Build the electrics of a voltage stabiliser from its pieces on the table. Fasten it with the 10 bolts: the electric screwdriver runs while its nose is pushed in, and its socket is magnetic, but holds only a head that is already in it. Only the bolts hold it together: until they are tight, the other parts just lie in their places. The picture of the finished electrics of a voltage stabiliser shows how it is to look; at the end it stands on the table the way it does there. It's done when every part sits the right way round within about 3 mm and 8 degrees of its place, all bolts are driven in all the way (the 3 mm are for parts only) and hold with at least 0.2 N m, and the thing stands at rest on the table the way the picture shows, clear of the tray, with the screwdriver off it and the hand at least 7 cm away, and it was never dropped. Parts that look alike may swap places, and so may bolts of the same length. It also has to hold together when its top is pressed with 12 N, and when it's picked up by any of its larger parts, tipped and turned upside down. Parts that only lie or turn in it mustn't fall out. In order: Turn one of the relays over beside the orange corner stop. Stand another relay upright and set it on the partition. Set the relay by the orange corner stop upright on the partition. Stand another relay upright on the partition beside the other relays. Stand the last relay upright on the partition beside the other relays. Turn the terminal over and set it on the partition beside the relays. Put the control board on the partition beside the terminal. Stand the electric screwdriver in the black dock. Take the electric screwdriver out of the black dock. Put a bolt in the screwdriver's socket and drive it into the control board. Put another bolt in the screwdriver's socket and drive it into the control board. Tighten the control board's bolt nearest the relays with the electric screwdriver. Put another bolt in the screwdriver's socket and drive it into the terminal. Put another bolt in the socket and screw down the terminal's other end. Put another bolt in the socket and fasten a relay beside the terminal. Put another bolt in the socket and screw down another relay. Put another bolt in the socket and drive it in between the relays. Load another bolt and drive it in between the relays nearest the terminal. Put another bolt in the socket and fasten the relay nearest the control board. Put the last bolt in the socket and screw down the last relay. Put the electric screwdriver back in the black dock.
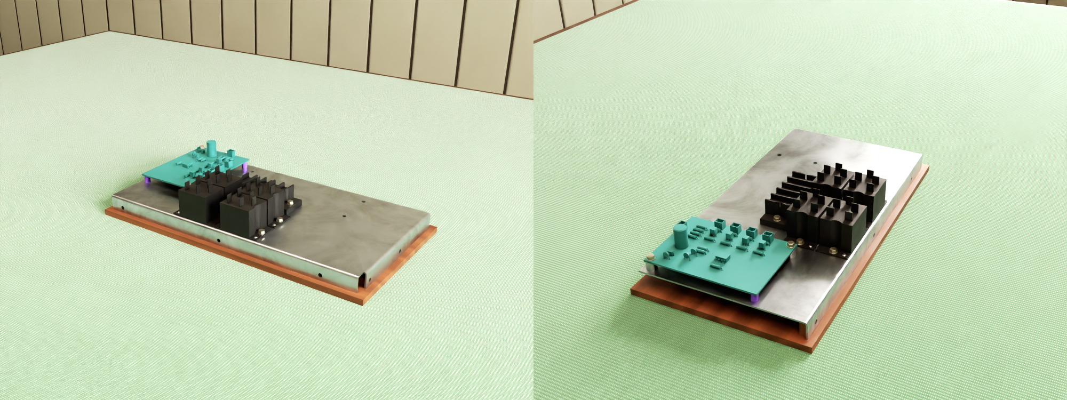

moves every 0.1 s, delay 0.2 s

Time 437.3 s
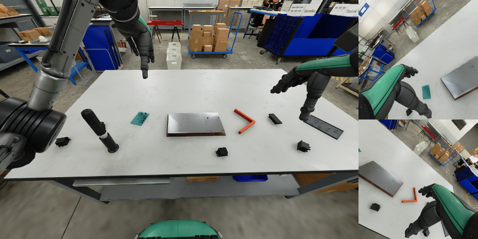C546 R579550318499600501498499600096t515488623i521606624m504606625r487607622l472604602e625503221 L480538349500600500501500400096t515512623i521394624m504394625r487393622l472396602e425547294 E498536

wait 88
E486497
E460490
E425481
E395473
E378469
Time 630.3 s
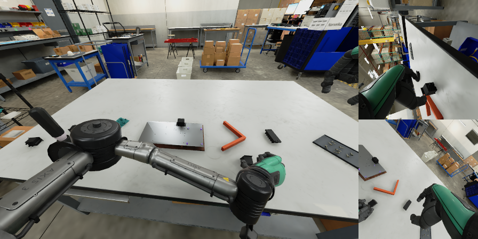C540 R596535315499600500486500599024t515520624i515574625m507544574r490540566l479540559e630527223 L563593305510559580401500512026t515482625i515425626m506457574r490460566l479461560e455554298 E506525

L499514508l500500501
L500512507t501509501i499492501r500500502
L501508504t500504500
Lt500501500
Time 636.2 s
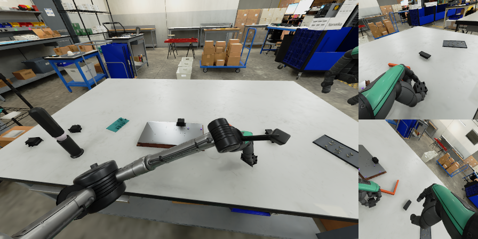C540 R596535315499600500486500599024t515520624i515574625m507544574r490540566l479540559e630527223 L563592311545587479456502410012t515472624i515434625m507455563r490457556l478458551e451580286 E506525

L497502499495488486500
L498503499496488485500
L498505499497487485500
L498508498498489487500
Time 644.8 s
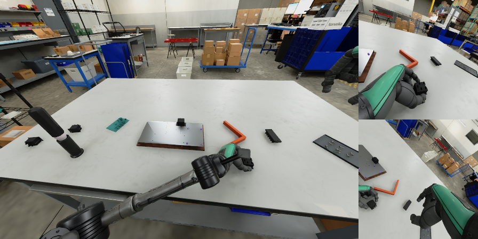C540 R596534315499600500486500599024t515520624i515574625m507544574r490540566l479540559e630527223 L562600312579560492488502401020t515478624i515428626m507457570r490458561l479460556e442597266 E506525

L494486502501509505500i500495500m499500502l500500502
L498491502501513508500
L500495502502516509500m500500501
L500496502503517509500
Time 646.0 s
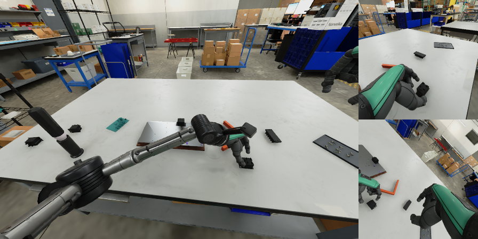C540 R596534315499600500486500599024t515520624i515574625m507544574r490540566l479540559e630527223 L559592312546582466439502421029t515483624i515423626m506456575r490459566l479461559e442577288 E506525

L501497500508516507500
L501497499508516506500
L501497499508517506500
L501498499508517505500
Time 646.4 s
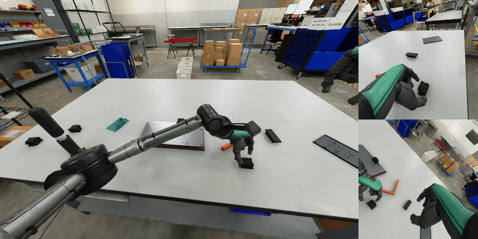C540 R596535315499600500486500599024t515520624i515574625m507544574r490540566l479540559e630527223 L559592312526590466419502441029t515483624i515423626m506456575r490459566l479461559e446570292 E506525

L502497499509517504500
L502498499509516504500
L502497499509516504500
L501497499509517503500
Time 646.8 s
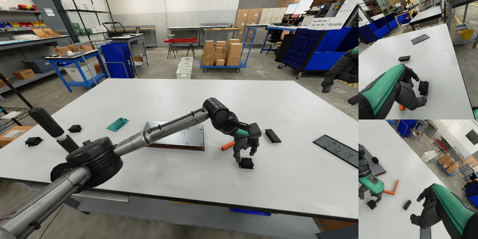C540 R596535315499600500486500599024t515520624i515574625m507544574r490540566l479540559e630527223 L559591312512596473407502463029t515483624i515423626m506456575r490459566l479461559e450566294 E506525

L501497499510517502500
L501498499510516502500
L502498498510516501500
L503499497510517500500
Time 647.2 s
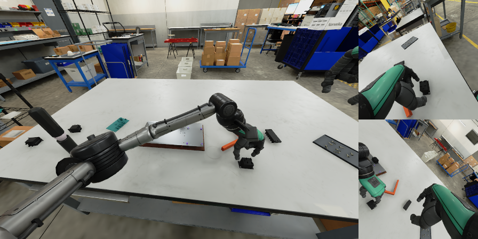C540 R596535315499600500486500599024t515520624i515574625m507544574r490540566l479540559e630527223 L559590312503599485401501487029t515483624i515423626m506456575r490459566l479461559e454562296 E506525

L503500498509516500500
L506502498506511500500
L511504498503505500500
L510503499
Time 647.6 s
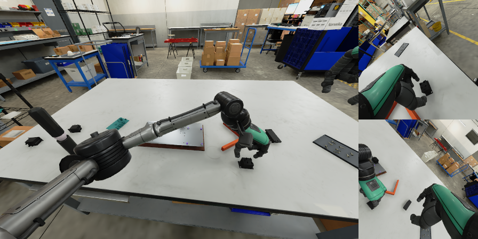C540 R596535315499600500486500599024t515520624i515574625m507544574r490540566l479540559e630527223 L560590312501600498400501510029t515483624i515423626m506456575r490459566l479461559e457560296 E506525

hold
hold
hold
L500500499
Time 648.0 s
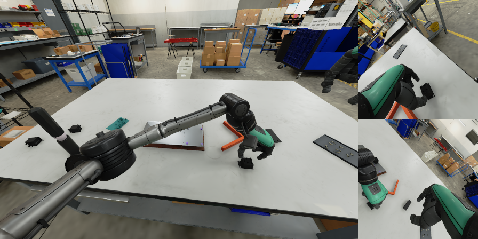C540 R596535315499600500486500599024t515520624i515574625m507544574r490540566l479540559e630527223 L564591311501600500401501512029t515483624i515423626m506456575r490459566l479461559e460560296 E506525

hold
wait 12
L500500500t500498500i500502500
L500506500t500495499i500505499m500500499
L501514500500501500500t501489498i501511498m500500497r500500498l500500498
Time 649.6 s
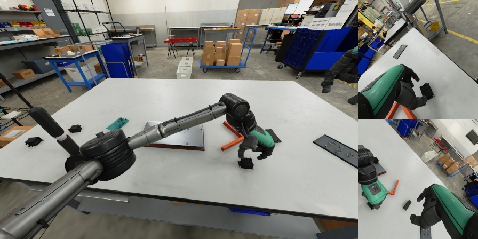C540 R596535315499600500486500599024t515520624i515574625m507544574r490540566l479540559e630527223 L564591311501600500401501512029t515483624i515423626m506456575r490459566l479461559e460560296 E506525

L501517500t499500500i500499500m499500500r500500501l500500501e500504499
L501515499t499503501m500500501
L500512499r500500501
L500510499
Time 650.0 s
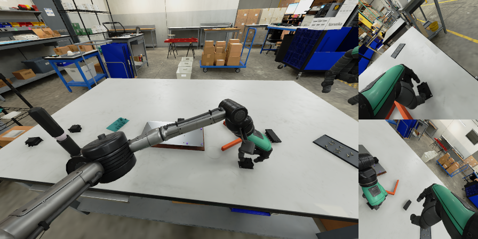C540 R596535315499600500486500599024t515520624i515574625m507544574r490540566l479540559e630527223 L564597311501600500401501513021t515478624i516428625m506456573r490459566l478461559e460561295 E506525

L500506500t500501500
hold
hold
Lt500497500i499502500
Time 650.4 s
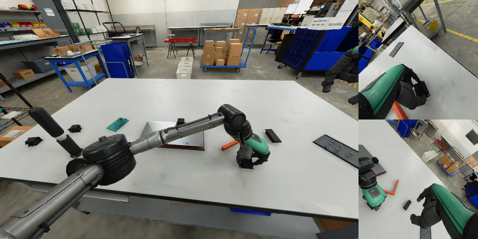C540 R596534315499600500486499599024t515520624i515574625m507544574r490540566l479540559e630527223 L564600311501600499401501513026t515481624i515425625m506456574r490459566l478461560e460563294 E506525

Lt500495500i499505500
Li500505500
Lt500496500i500505500
Lt500496500i500505500
Lt500496500i500505500
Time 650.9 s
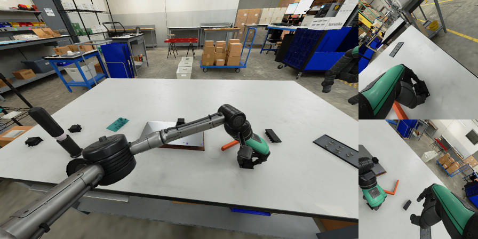C540 R596534315499600500486500599024t515520624i515574625m507544574r490540566l479540559e630527223 L564600311501600500401501513020t515477624i515429625m506456574r490459566l478461560e460563294 E506525

Lt500499500i500505500
Lt501495499i501506499l501500499
Lt501488497i502512497m500500497r500500497l501500497
Lt502482495i503516495
Lm500500497r500500497l500500497
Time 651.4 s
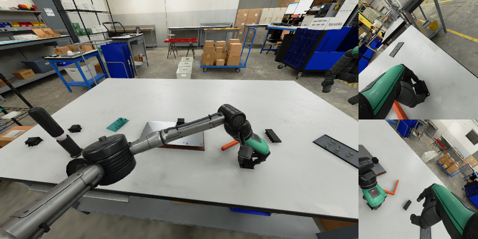C540 R596534315499600500486500599024t515520624i515574625m507544574r490540566l479540559e630527223 L564600311501600500401501513016t515475624i515433626m507456574r490459566l479461559e460563294 E506525

Lt501482496i502517495m500500497r500500497l500500498
Lm500500497l501500498
Lm500500497r500500497l501499498
Lm500500497l500499498
